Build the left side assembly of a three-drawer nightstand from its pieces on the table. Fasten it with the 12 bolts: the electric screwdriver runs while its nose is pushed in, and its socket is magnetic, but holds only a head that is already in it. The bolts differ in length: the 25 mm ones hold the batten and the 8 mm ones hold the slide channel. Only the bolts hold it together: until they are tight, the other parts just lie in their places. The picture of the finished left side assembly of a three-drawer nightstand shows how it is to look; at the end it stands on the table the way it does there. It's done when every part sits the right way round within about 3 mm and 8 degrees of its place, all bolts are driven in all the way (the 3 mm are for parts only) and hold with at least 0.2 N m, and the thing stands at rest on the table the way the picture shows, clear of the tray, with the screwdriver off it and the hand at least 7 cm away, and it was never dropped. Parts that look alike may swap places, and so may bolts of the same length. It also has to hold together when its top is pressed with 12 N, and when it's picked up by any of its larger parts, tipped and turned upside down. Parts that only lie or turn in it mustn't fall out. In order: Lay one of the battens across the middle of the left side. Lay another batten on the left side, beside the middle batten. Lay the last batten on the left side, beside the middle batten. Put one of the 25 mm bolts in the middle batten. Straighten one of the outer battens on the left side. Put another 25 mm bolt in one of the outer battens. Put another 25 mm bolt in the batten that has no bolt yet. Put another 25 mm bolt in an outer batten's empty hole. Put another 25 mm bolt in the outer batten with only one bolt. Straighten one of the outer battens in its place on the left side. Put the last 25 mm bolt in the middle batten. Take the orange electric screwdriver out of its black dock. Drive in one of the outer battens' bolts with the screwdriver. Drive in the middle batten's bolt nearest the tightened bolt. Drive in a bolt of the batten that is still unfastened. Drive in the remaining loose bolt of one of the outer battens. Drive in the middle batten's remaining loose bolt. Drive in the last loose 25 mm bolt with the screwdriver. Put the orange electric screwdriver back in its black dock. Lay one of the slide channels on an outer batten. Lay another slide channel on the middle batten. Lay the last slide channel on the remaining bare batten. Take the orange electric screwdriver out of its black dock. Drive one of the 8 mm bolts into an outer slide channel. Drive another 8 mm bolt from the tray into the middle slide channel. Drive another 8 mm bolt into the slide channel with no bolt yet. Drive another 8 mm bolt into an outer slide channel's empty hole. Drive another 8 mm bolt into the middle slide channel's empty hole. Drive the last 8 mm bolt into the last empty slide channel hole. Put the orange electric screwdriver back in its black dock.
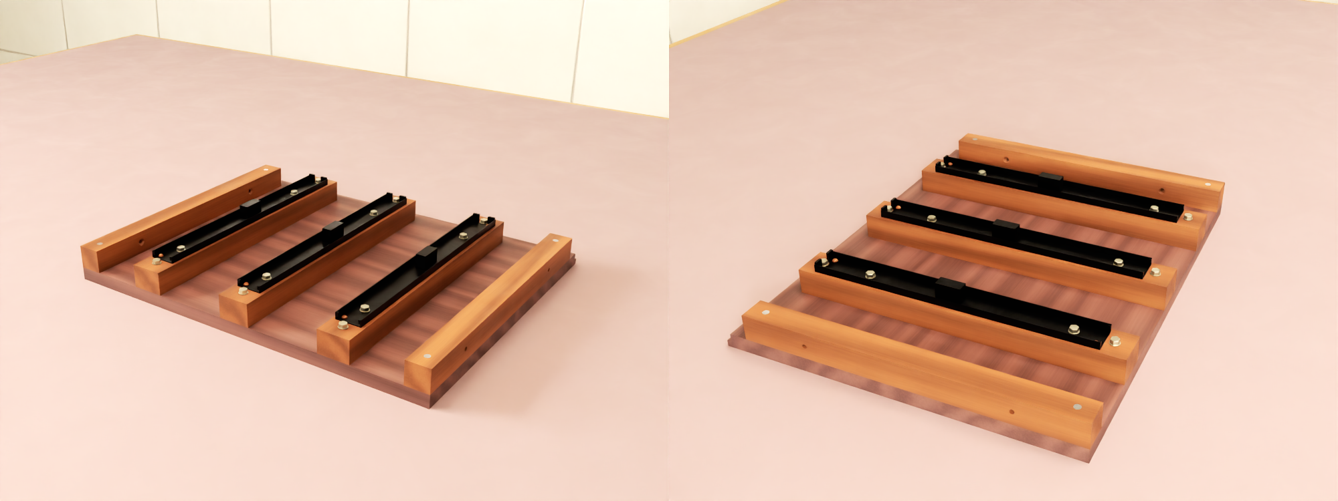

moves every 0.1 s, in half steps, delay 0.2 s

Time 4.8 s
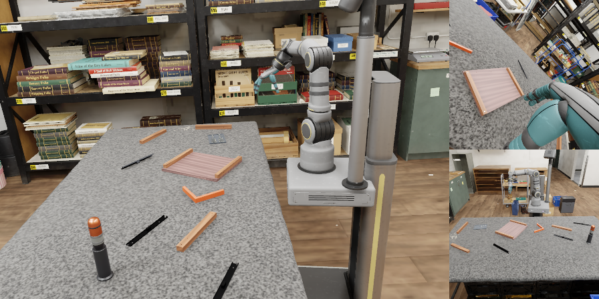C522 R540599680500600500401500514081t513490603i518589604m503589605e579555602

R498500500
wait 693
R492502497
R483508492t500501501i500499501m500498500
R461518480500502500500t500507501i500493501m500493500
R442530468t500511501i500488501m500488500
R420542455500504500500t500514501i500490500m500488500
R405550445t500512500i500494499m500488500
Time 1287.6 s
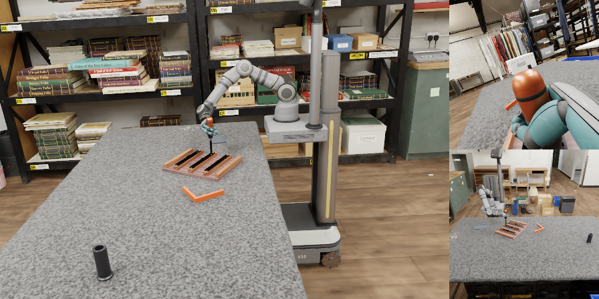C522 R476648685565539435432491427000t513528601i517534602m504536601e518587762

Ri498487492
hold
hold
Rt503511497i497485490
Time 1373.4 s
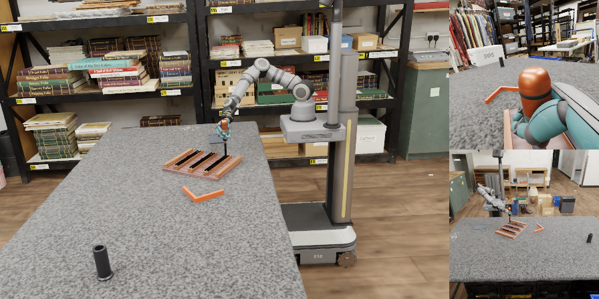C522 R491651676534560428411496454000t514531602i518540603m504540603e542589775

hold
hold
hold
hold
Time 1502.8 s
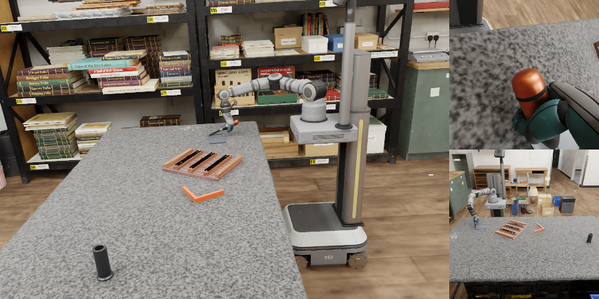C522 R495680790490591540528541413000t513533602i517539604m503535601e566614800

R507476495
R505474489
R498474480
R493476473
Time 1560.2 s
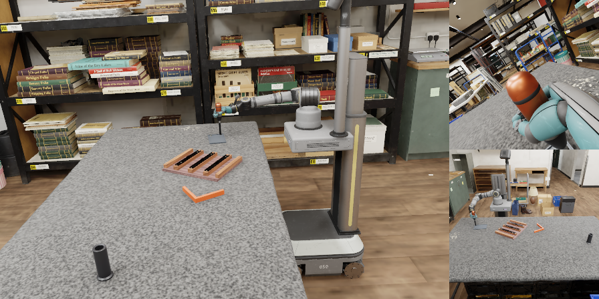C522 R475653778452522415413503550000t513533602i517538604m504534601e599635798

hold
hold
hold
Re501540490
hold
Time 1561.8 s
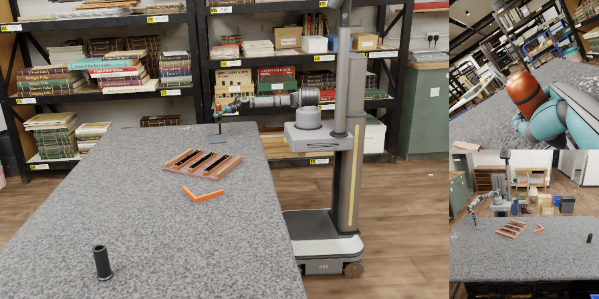C522 R476653778458522412410503544000t513533602i517538604m504534601e597642796

hold
R498496500
hold
hold
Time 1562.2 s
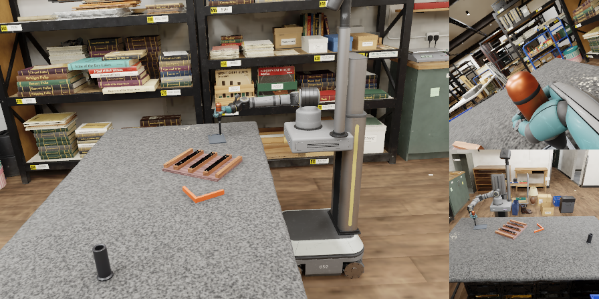C522 R476653778458522412410503544000t513533602i517538604m504534601e597641797

R500498500
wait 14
R500496500
R500494502
R501490506
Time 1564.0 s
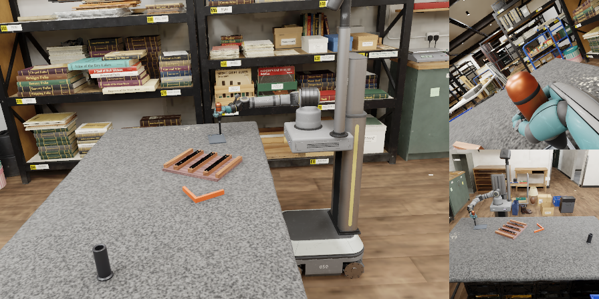C522 R476653778458522412410503544000t513533602i517538604m504534601e597640797

R506486513t506518492
R509484525
R512484535t506518493
R515484539
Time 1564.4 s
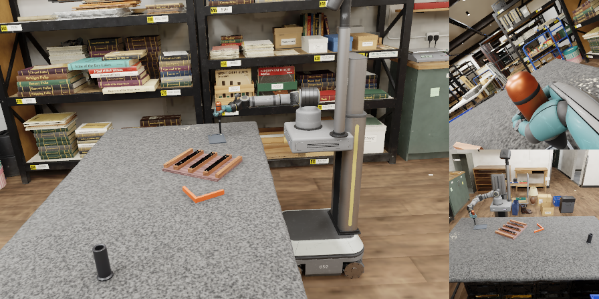C522 R476651779458522412410503544000t513534602i517538604m504534601e597640797

R512486537
R512488531
R509492521t506519492
hold
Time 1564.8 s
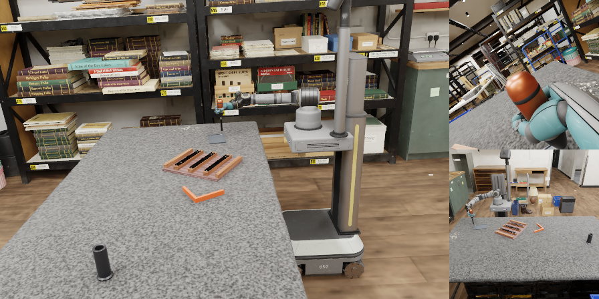C522 R478649785458522412410503544000t513533602i517538604m504534601e598639797

hold
R500498502
hold
hold
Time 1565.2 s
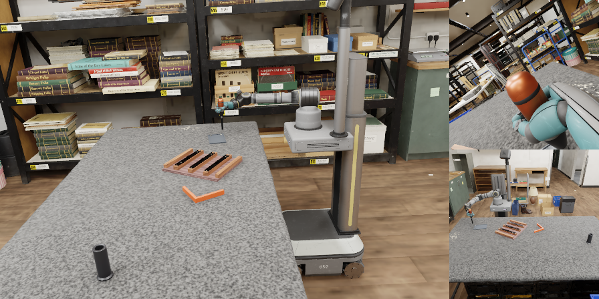C522 R479648787458522412410503544000t513533602i517538604m504534601e599639797

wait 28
R500494500
R500488500
R500478498502504500500
R499472494502510500500
R499470490500518500500
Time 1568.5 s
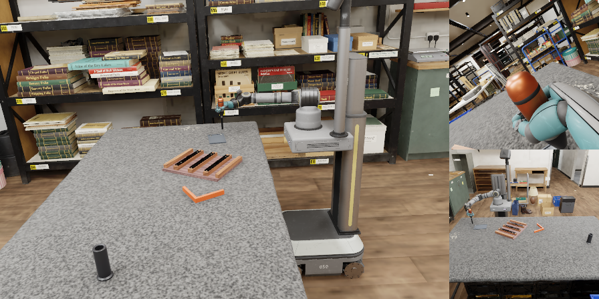C522 R479648787458522412410503544000t513533602i517538604m504534601e599638798

R498472482500528500500
R497480476500536500500
R497486474500544502500
R497494472500546502500
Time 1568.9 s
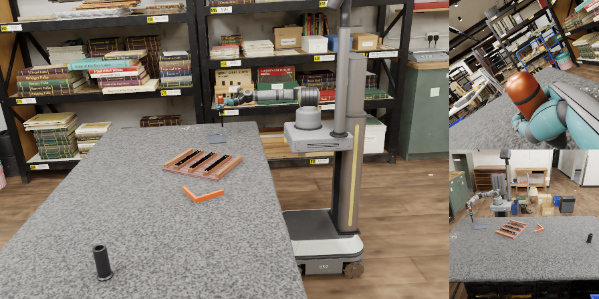C522 R479643785449522417415503553000t513533602i517538604m504534601e602634798

R499496472498548502500
R499498470498548500500
R497500472500550500500
R495500472500550500500
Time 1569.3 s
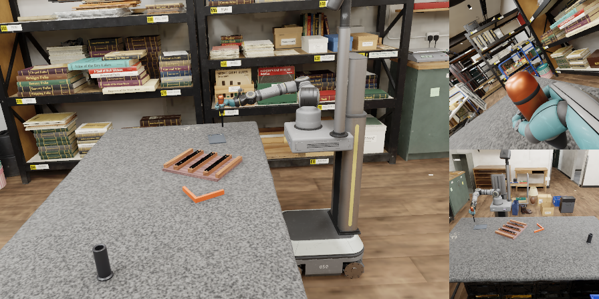C522 R478642781430521432431503572000t513533602i517538604m504534601e605620799

R495500474502552500500
R495502474502550500500
R495510474502548500500
R495520476502542500500
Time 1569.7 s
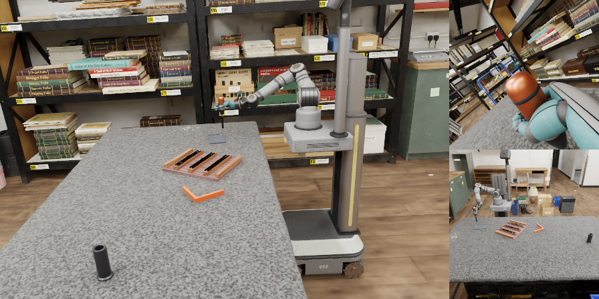C522 R477642777414520452452503588000t513533602i517538604m504534601e598602796

R498532480502532500500
R498536486500522498500
R497536490500512498500
R498528496
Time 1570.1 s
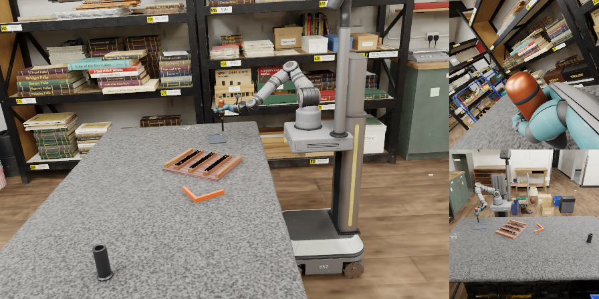C522 R476645775406519472472503596000t513533602i517538604m504534601e588597793

R498518498
hold
hold
hold
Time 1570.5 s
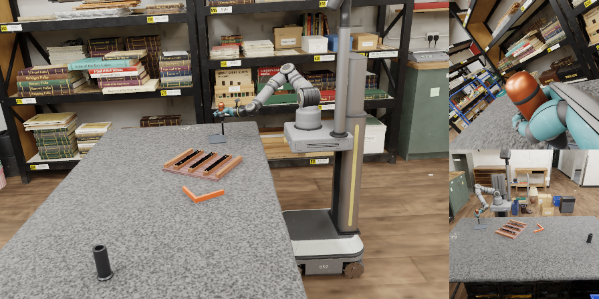C522 R476650774405520475476503597000t513533602i517538604m504534601e584601793

hold
hold
hold
hold
hold
hold
hold
hold
hold
hold
hold
Rt507519492
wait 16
R500500500
R500504500
R498506500
R496510498498502500500e495518505
R496510498
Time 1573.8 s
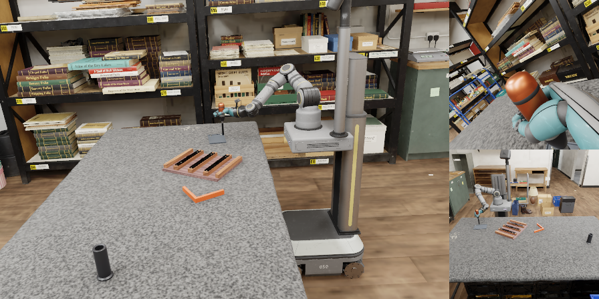C522 R476651774405520475476503597000t513533602i517538604m504534601e583601793

R496510498
hold
hold
hold
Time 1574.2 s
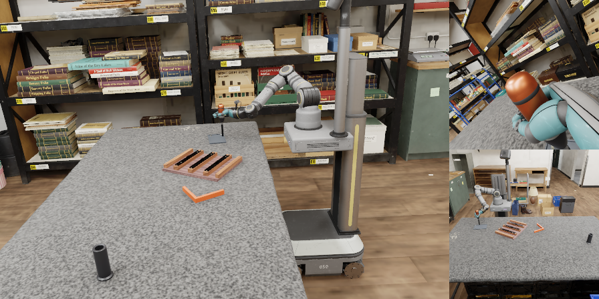C522 R475652774405519476476504597000t513533602i517538604m504534601e582604794

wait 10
R500500502
hold
R500504500i498479487
R500504500
R500506498
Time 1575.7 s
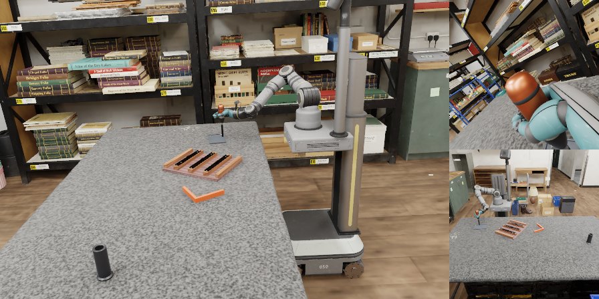C522 R475653774405519476476504597000t513533602i517538604m504534601e582604794

R500504500t506519492
R500506500
hold
R500506500
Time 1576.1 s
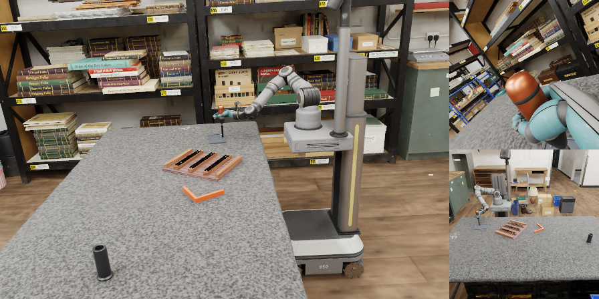C522 R475654774405519476476504597000t513533602i517539604m504534601e582605794

R500498500
hold
hold
hold
hold
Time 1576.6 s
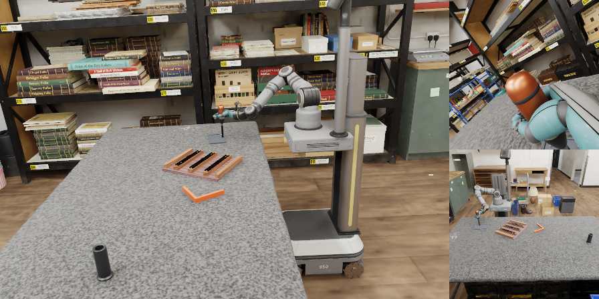C522 R475654774405519476476504597000t513533602i517539604m504534601e582605794

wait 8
R502498502
R504498502
R506500501501498494500
R504502500503498488500
R502502500504498483500
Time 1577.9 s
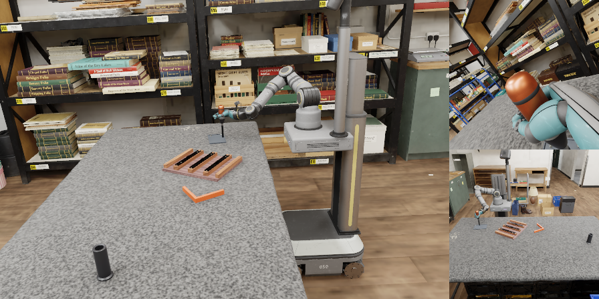C522 R476654774405519476476504597000t513533602i517539604m504534601e582605794

R502504500504500481500
R502504500504500481500
R502504500504500479500
R502504500504500479500
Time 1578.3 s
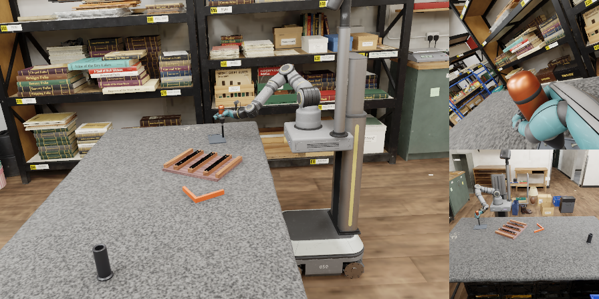C522 R476654774407527476476504597000t513533602i517539604m504534601e582602793

R504504500504500479500
R504504502506500479500
R504504502506498479500
R502502500506498479500
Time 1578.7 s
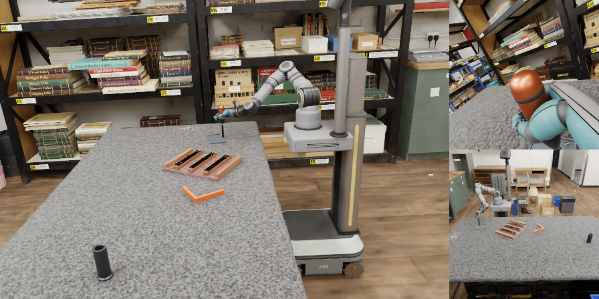C522 R476655774410536476476504597000t513533602i517539604m504534601e582597791

R502502500503500477500
R502502500503500477500
R504502500503500477500
R504502502504500479500
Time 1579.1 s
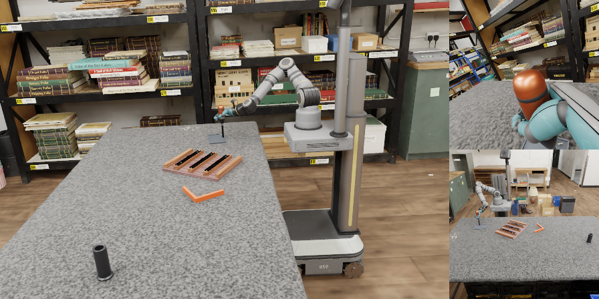C522 R477656774414546477476504597000t514533603i517539604m504534601e581592789

R504502502504500479500
R504500502504500483500t504520491
R504500502503500488500
hold
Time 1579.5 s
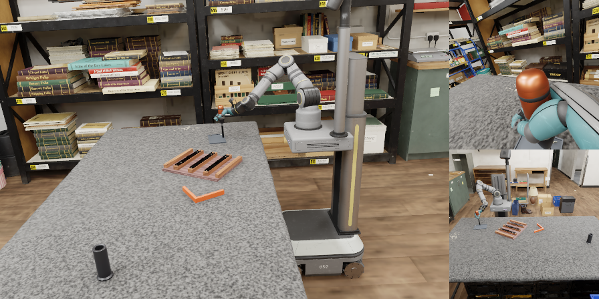C522 R477657774419554478476504597000t515532603i517539604m504534601e580588785

hold
Rt503520491
hold
hold
Rt503520492
hold
hold
hold
Rt502521491
hold
hold
Ri498479487
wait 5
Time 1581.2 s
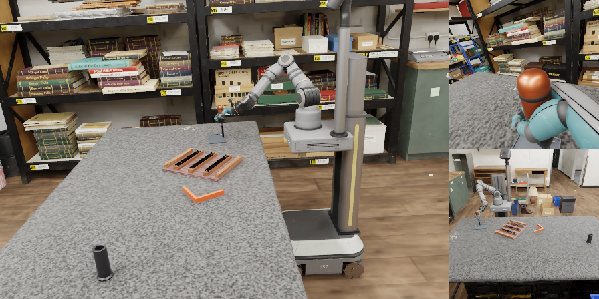C522 R477657774420556478476504597000t514532603i517539604m504534601e580586784

hold
hold
Rm501498499
hold
hold
Ri498480488
Rt502521491
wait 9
R504498502
R502494500t501521491
R500488500
R498476498
R496464498e510476485
R496452500499496494500m500499499
R494448501499492494500t503519492
